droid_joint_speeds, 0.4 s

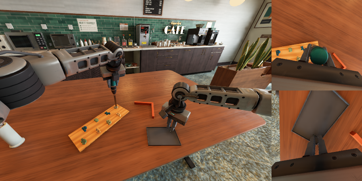R joints 86 58 -94 111 -94 84 -73, 409 -246 29, -1 0 -100, 80 60 0, 11. L joints 103 -1 -96 48 -99 84 -111, 630 26 183, 40 13 -91, 34 -94 1, 32. Torso joints 291. Base. Head -10 31. Camera 129 -16 429, 85 -15 -51, -18 -98 0

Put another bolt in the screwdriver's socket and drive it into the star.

[0.00, -0.02, -0.03, -0.03, -0.02, -0.03, -1.36, 0.90, -0.02, 0.01, -0.01, 0.02, -0.01, -0.01, 0.01, 0.80, 0.010, 0.000, 0.000, 0.000, 0.00, 0.00]
